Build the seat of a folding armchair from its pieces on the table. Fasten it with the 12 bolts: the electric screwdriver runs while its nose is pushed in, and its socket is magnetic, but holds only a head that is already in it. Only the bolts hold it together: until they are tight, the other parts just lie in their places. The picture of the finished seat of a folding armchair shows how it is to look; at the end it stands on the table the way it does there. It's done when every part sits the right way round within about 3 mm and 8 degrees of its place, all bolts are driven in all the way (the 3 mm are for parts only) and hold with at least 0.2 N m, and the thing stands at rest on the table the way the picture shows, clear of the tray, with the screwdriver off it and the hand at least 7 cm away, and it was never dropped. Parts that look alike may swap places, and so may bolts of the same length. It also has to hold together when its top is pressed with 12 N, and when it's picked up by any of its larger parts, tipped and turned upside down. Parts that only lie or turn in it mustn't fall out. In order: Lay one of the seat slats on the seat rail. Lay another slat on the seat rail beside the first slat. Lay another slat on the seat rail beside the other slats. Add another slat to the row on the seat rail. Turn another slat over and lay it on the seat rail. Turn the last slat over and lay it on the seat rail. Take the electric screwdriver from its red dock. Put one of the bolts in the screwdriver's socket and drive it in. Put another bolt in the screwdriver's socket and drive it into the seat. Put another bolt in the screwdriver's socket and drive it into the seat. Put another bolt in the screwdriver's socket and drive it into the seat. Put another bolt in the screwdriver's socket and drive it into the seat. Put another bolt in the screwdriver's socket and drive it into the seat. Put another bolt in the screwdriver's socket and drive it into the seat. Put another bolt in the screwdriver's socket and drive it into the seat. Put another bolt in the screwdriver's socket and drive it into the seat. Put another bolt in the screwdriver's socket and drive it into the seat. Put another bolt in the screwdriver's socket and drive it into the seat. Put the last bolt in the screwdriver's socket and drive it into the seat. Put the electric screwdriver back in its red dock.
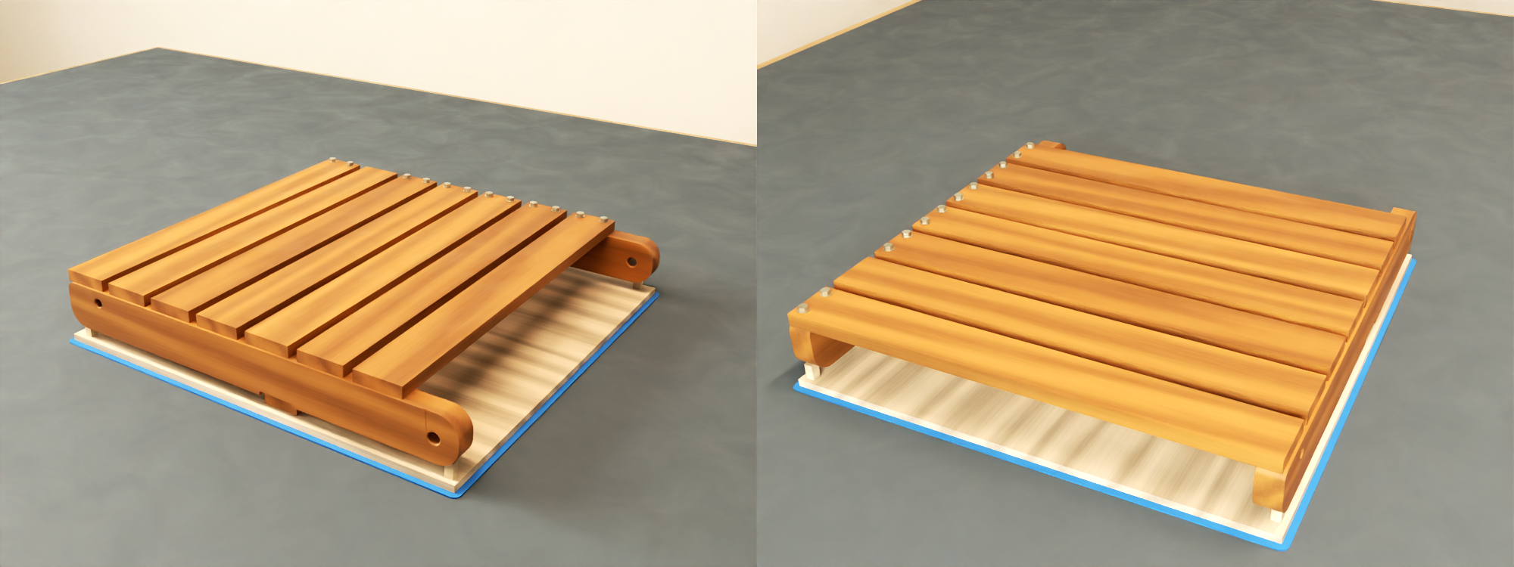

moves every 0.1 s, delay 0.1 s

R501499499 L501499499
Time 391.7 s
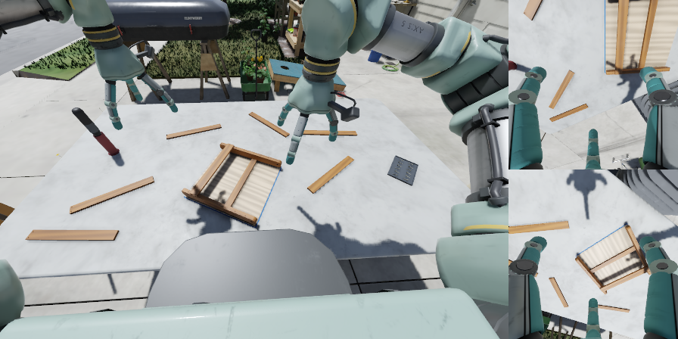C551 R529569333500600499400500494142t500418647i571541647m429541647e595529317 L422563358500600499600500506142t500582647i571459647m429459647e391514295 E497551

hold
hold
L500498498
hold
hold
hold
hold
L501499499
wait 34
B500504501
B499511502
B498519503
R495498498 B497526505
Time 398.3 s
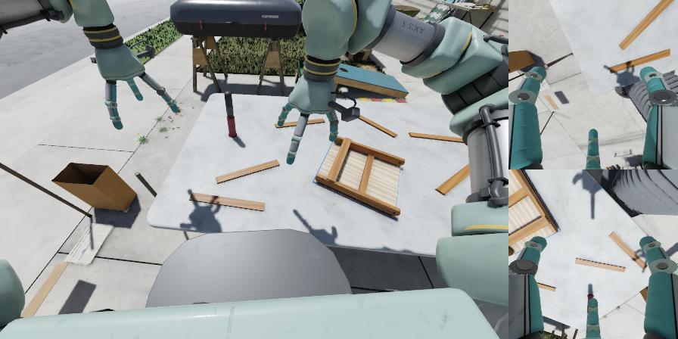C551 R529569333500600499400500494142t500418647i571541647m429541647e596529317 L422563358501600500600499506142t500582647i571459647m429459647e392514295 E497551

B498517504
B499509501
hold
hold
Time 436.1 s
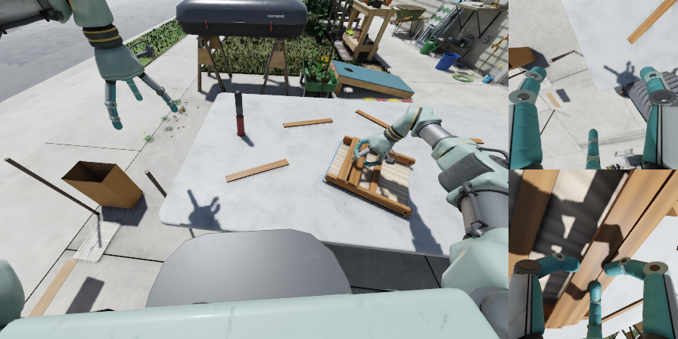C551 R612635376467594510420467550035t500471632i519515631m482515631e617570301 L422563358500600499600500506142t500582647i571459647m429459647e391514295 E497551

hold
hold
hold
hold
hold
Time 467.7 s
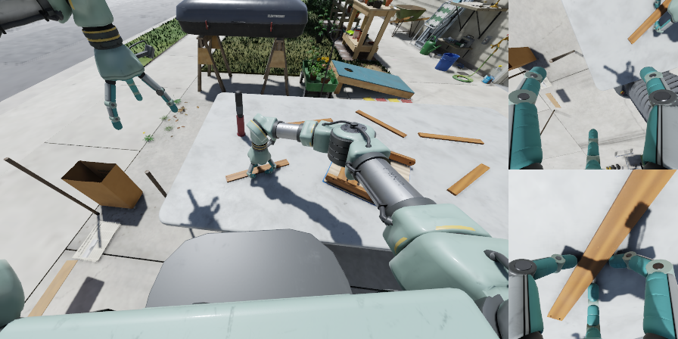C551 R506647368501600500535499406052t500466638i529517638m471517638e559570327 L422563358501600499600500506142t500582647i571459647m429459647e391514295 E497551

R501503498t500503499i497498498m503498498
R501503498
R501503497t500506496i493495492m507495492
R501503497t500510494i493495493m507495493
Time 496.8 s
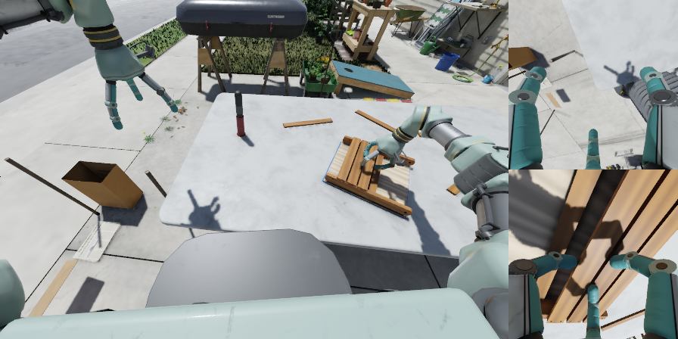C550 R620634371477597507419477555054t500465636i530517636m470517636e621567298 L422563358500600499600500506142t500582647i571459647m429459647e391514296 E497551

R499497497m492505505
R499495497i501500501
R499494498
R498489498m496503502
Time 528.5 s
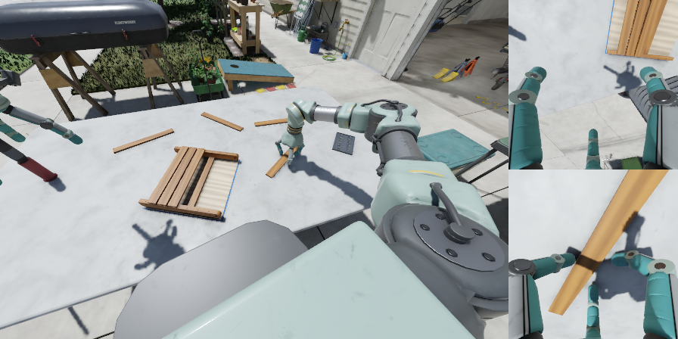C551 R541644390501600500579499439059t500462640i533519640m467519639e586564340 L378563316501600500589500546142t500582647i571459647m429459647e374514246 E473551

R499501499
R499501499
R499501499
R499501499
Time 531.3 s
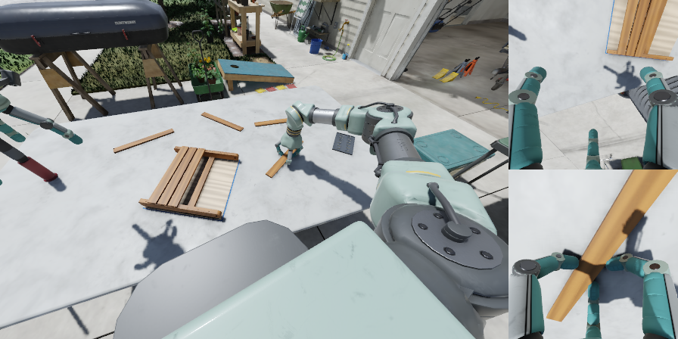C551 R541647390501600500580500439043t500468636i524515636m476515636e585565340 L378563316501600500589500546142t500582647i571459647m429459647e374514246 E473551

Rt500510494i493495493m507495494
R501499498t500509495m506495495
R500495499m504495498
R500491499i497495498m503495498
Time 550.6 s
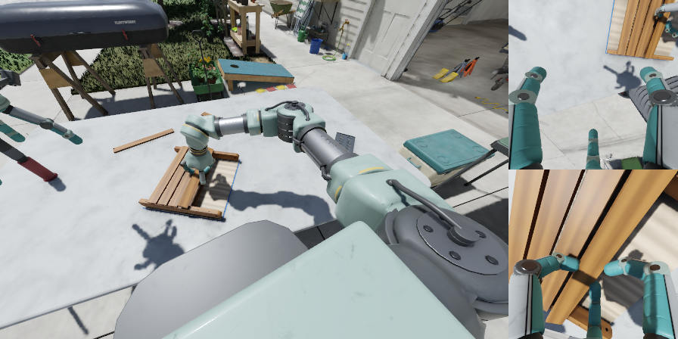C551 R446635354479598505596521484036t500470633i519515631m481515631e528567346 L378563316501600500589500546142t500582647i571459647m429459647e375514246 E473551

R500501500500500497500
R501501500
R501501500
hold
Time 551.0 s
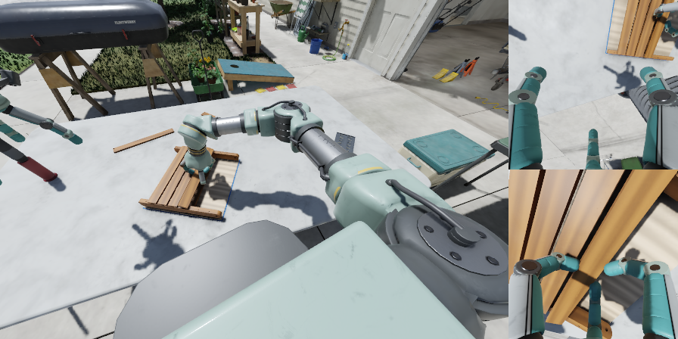C551 R446635354482598505597518484036t500470633i519515631m481515631e526566346 L378563316501600500589500546142t500582647i571459647m429459647e375514246 E473551

R502500500
R502500499
R502501499
R501501499
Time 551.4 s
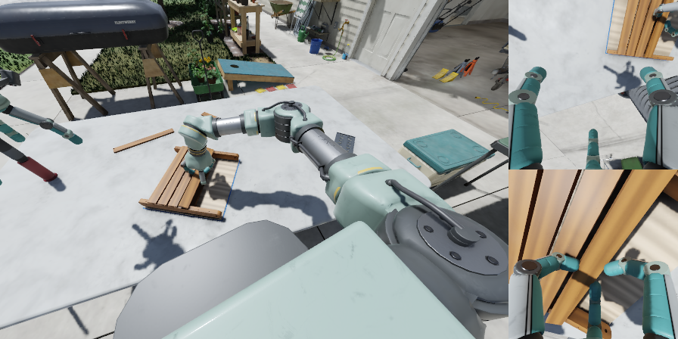C551 R446636355482598505597518484036t500470633i519515631m481515631e526567346 L378563316501600500589500546142t500582647i571459647m429459647e375514246 E473551

R501502499
R501498499
hold
hold
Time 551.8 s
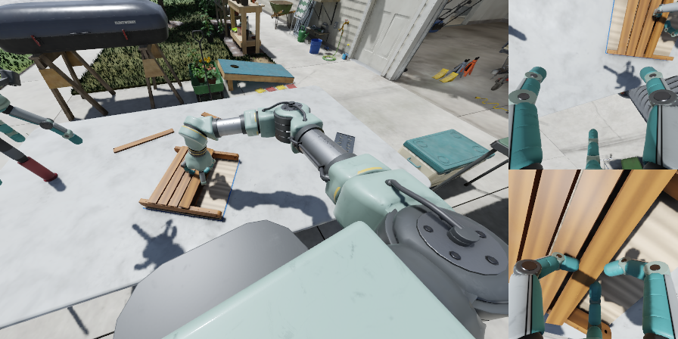C551 R446636355482598505597518484036t500470633i519515631m481515631e526567346 L378563316501600500589500546142t500582647i571459647m429459647e374514246 E473551

R501499500
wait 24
Rm502494498
hold
hold
hold
hold
hold
hold
hold
hold
hold
hold
hold
hold
hold
hold
hold
hold
hold
hold
Rt500506498i499496499m502496499
Rt500502500i500499500m500498500
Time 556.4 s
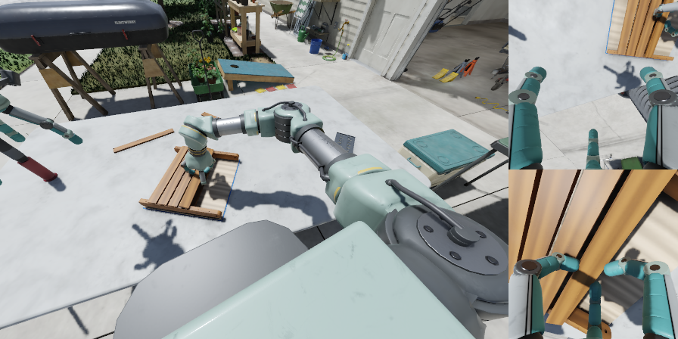C551 R447636355482598505597518484036t500470633i519515631m481515631e526567346 L378563316501600500589500546142t500582647i571459647m429459647e375514246 E473551

Rt500499500i501500500m499500500
Rt500498500i502501500m498501500
Rt500497499i503502500m497502500
Rt500496500i504502500m496502500
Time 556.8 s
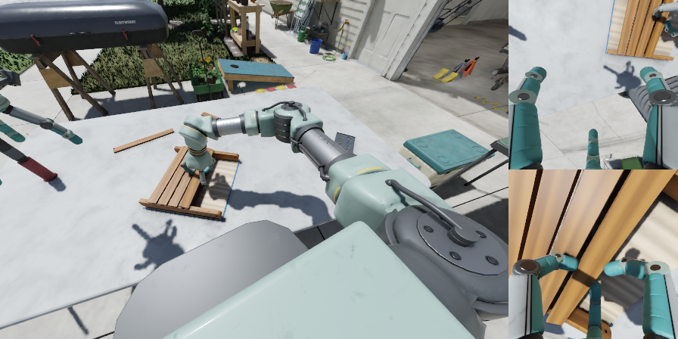C551 R447636355482598505597518484038t500468633i520515631m480515631e526567346 L378563316501600500589500546142t500582647i571459647m429459647e375514246 E473551

Rt500496502i507502504m492503504
Rt500498503i507501504m493501504
Rt500500502
Ri503500501m497499501
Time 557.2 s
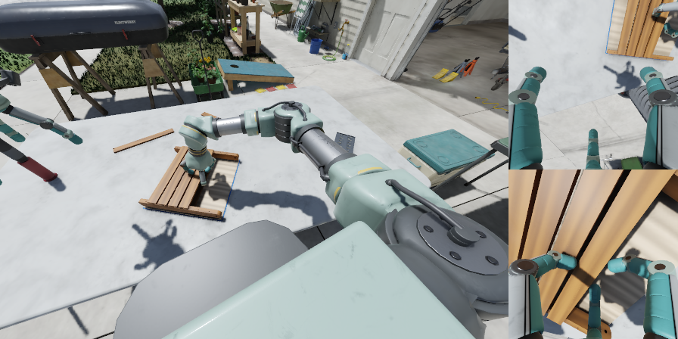C551 R447636355482598505597518484050t500465634i526517634m473518634e526567346 L378563316501600500589500546142t500582647i571459647m429459647e375514246 E473551

Ri502500501
hold
hold
R501499499
Rt500499500
R501498499
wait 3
Rt500500501
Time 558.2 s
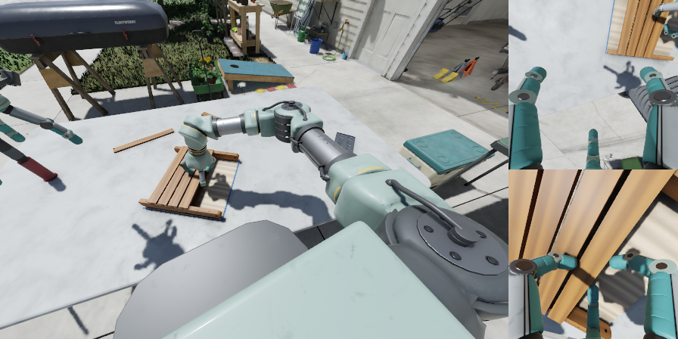C551 R446636355482598505597518484052t500466635i529517635m470517635e526567346 L378563316501600500589500546142t500582647i571459647m429459647e375514246 E473551

hold
hold
hold
hold
Rt500499501
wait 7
Rt500498500
hold
hold
hold
Rt500499501
hold
hold
hold
hold
Rt500499500
hold
hold
hold
Rt500499500
Rt500500499
hold
R501499499t500501500
Rt500500501
hold
hold
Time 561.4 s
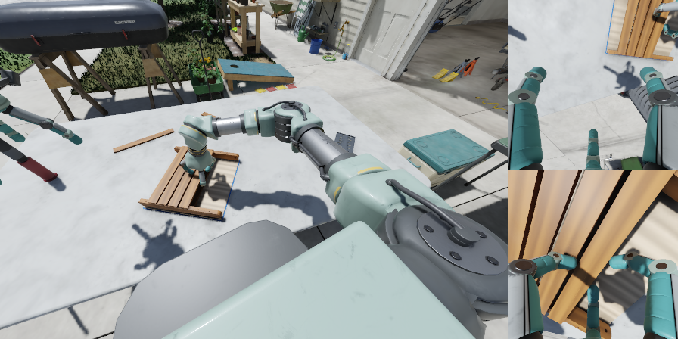C551 R446636355482598505597518484052t500466635i529517635m470517635e526567346 L378563316501600500589500546142t500582647i571459647m429459647e375514246 E473551

Rt500500501
Rt500499502i501500501m499500501
R502498499
R503497499t500498502i501501502m499501502
R503495499t500498501
R502493499
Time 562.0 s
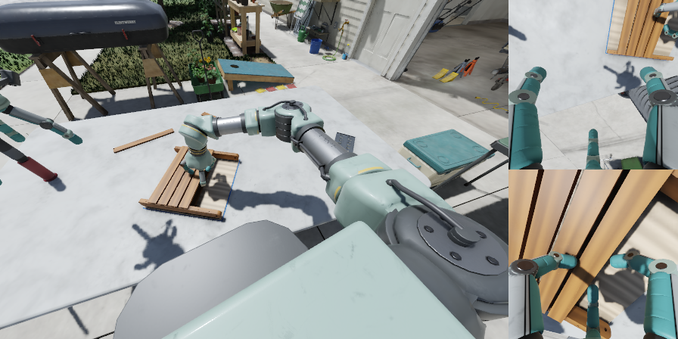C551 R447635354482598505597518484055t500465637i531518637m469518637e526566346 L378563316501600500589500546142t500582647i571459647m429459647e375514246 E473551

R501491499
R500490499
R500486500
R500483503500500499500t500500501i501501501m499501501
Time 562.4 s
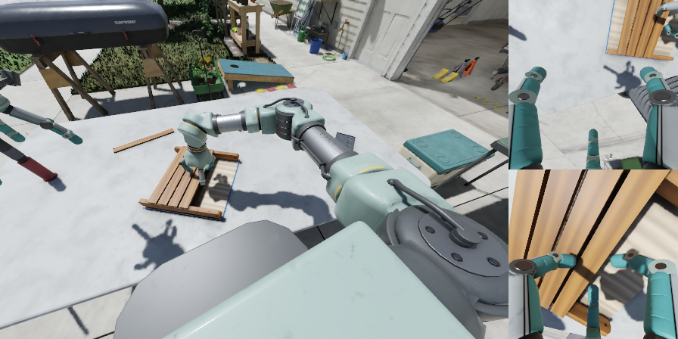C551 R447632354482598505597518484056t500464637i531518638m469518637e527565347 L378563316501600500589500546142t500582647i571459647m429459647e375514246 E473551

R505484514499500497500
R510488527498499494500t500499502i503501503m497501503
R514492539498499493500t500498503m498501503
R514495545498499492500t500497503i503501503m497501503
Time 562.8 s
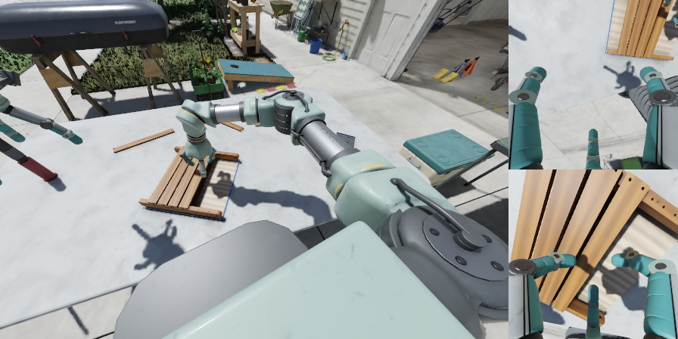C551 R449627361487599504598513484060t500463639i533519640m467519640e525560347 L378563316501600500589500546142t500582647i571459647m429459647e375514246 E473551

R514495546498500491500t500497503i501501502m499501502
R513495542498500492500t500497502i501501502m499501502
R511495532499500494500t500498502
R509496521500500496500
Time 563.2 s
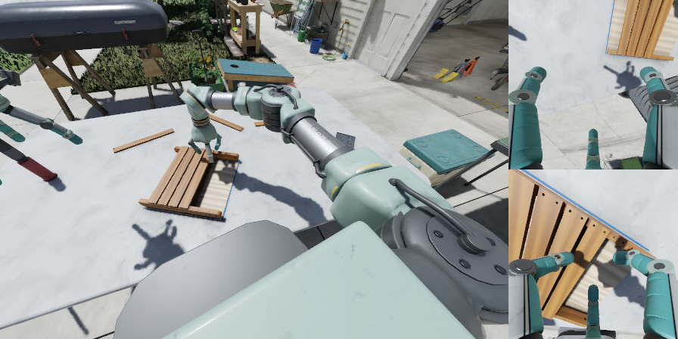C551 R454626378498600500599502484066t500459642i535521642m465521642e517556345 L378563315501600500589500546142t500582647i571459647m429459647e375514246 E473551

R506497510
hold
hold
hold
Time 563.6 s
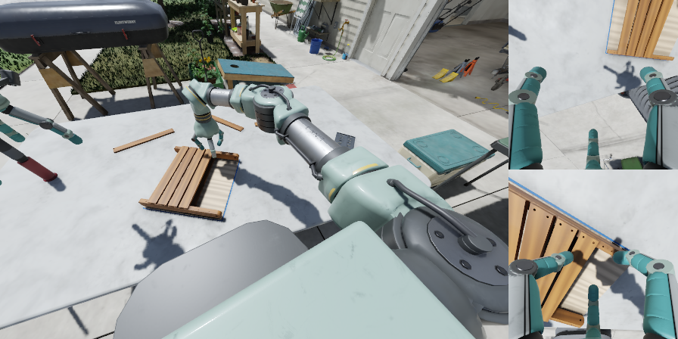C551 R455625382501600500599499485066t500459643i536521643m465521643e513556343 L378563315501600500589500546142t500582647i571459647m429459647e375514246 E473551

hold
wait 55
R502491498
R503481498
R503474499
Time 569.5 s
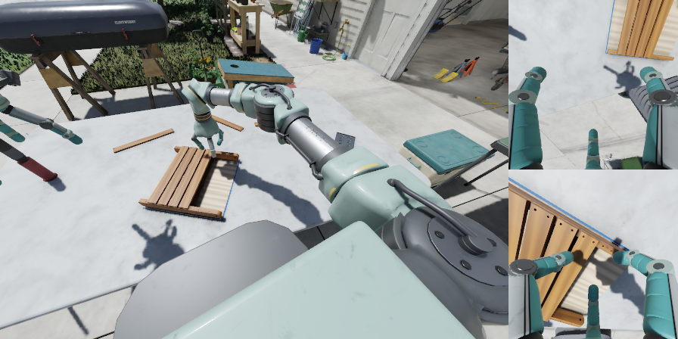C551 R455624382501600500599499485066t500459643i536521643m465521643e513555343 L378563315501600500589500546142t500582647i571459647m429459647e375514246 E473551

R503473499
R502480499
hold
hold
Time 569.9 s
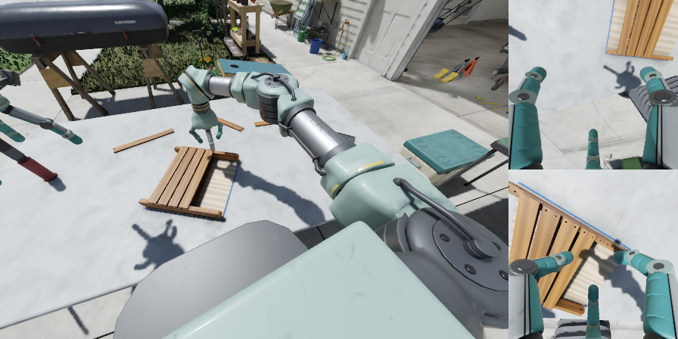C551 R456616382501600500599500484066t500459643i536521643m465521643e515549344 L378563315501600500589500546142t500582647i571459647m429459647e375514246 E473551

R501498498
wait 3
R502499499
hold
B500500498
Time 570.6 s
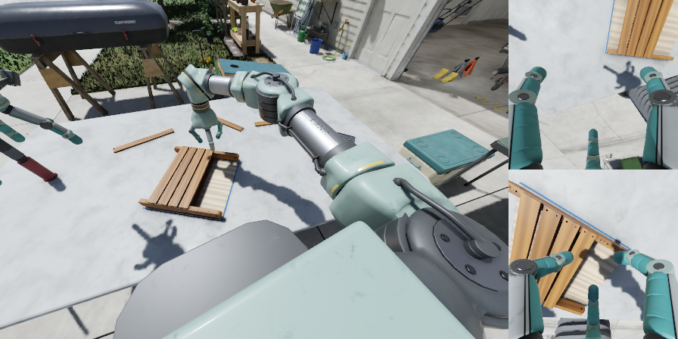C551 R455615382501600500599499484066t500459643i536521643m465521643e514549344 L378563315501600500589500546142t500582647i571459647m429459647e375514246 E473551

B499498490
B498495477
B497492462
B495490449
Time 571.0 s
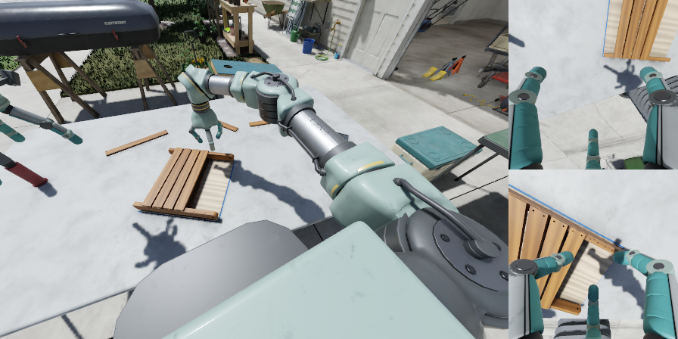C550 R456615383501600500599499485066t500459643i536521643m465521643e513549344 L378563316501600500589499546142t500582647i571459647m429459647e375514244 E473551

B494488439
B493486432
B493485428
B493486427
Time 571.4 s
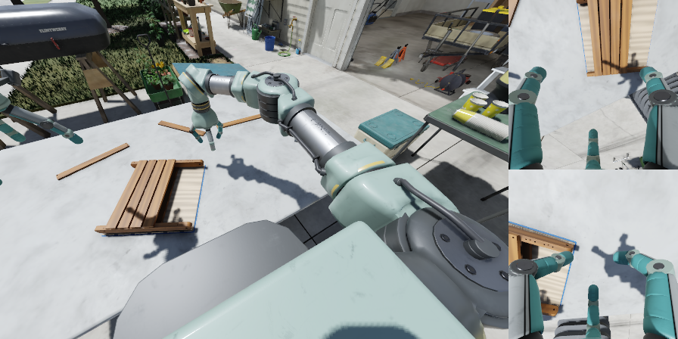C551 R456616382501600500599499484066t500459643i536521643m465521643e511549344 L378563315501600500589500546142t500582647i571459647m429459647e373514242 E473551

B493487429
B494487435
B495488444
B496491455
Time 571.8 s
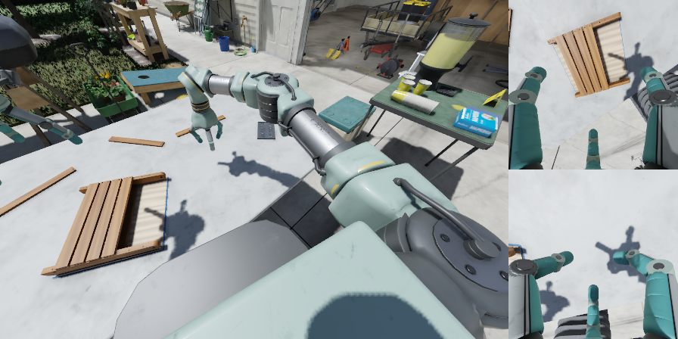C551 R455615382500600500599500484066t500459643i536521643m465521643e511549344 L378563315501600500589500546142t500582647i571459647m429459647e373514243 E473551

B497494467
B498496482
B500498491
B501498487
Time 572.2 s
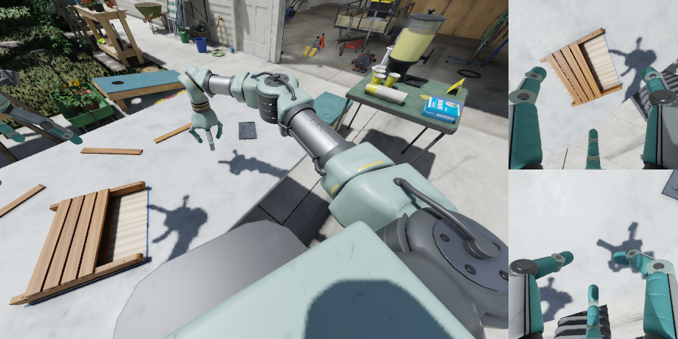C551 R455615382500600500599500485066t500459643i536521643m465521643e514549344 L378563315500600499589500546142t500582647i571459647m429459647e374514245 E473551

B502495473
B503492459
B503490447
B503488437
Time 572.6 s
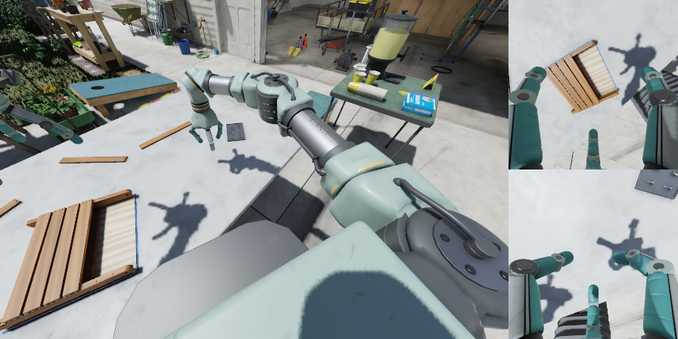C550 R456615383501600500599499485066t500459643i536521643m465521643e513549344 L378563316501600500589499546142t500582647i571459647m429459647e375514244 E473551

B504486430
B504486427
B504486427
B504487430
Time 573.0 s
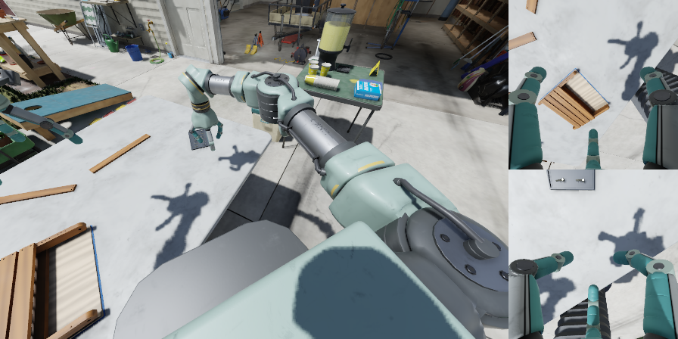C551 R456616382501600500599499484066t500459643i536521643m465521643e511549343 L378563315501600500589500546142t500582647i571459647m429459647e374514241 E473551

B504488437
B503490446
B502492458
B501494472
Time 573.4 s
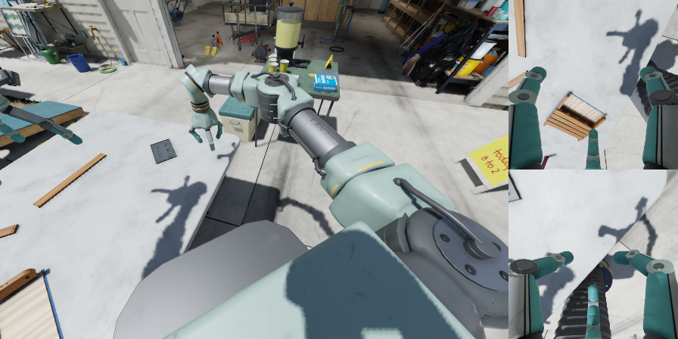C551 R455616382500600500599500484066t500459643i536521643m465521643e512549343 L378563315501600499589500546142t500582647i571459647m429459647e374514242 E473551

B501497487
B502500491
B505502483
B508504469
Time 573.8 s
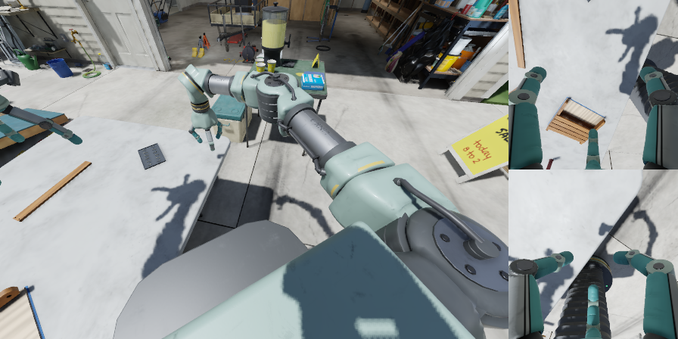C550 R455615382500600500599500485066t500459643i536521643m465521643e514549344 L378563315500600500589500546142t500582647i571459647m429459647e374514245 E473551

B511505456
B515505445
B517505436
B518506429
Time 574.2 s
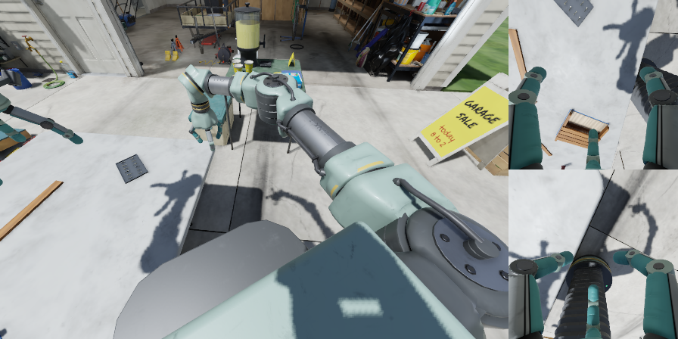C550 R456615383501600500599499485066t500459643i536521643m465521643e512549344 L378563316501600500589499546142t500582647i571459647m429459647e375514243 E473551

B519507426
B520507426
B518506429
B516505436
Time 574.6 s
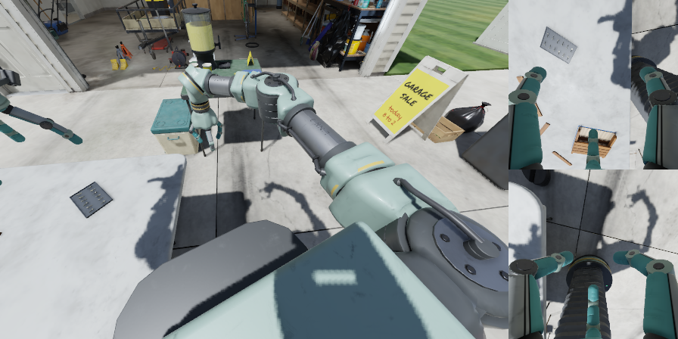C551 R456615382501600500599499484066t500459643i536521643m465521643e512549344 L378563315501600500589499546142t500582647i571459647m429459647e375514242 E473551

B514505445
B512504456
B508503468
B505502483
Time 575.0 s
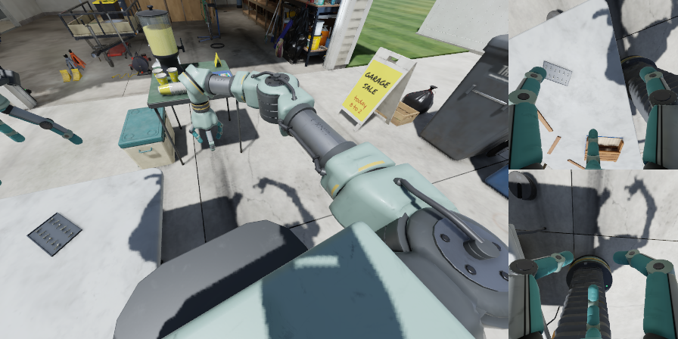C551 R456616382500600500599500484066t500459643i536521643m465521643e515549344 L378563315501600499589500546142t500582647i571459647m429459647e375514245 E473551

hold
hold
hold
hold
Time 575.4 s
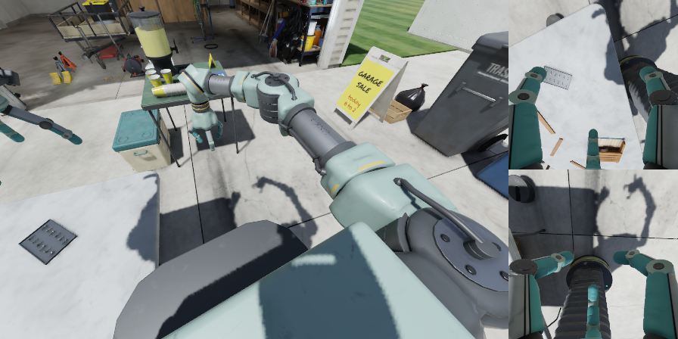C551 R456615382501600500599500485066t500459643i536521643m465521643e515549344 L378563315501600500589500546142t500582647i571459647m429459647e375514245 E473551

hold
hold
hold
hold
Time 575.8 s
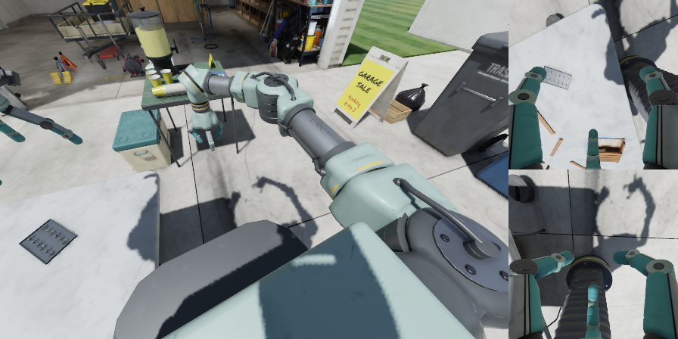C551 R455616382501600500599499485066t500459643i536521643m465521643e514549344 L378563315501600500589500546142t500582647i571459647m429459647e375514246 E473551

hold
hold
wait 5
E504500
E518500
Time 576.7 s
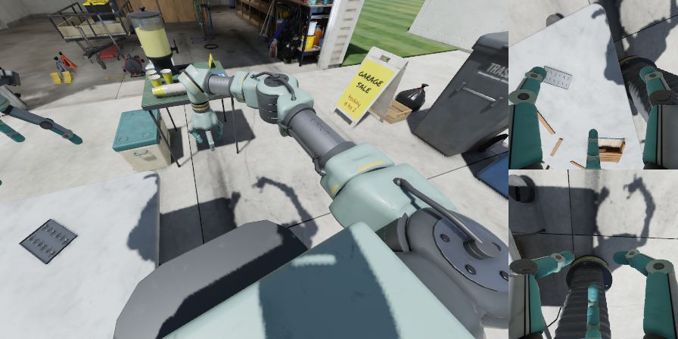C551 R456615382501600500599499484066t500459643i536521643m465521643e514549344 L378563315501600500589500546142t500582647i571459647m429459647e375514246 E473551

E541500
E569500
E597500
E622500
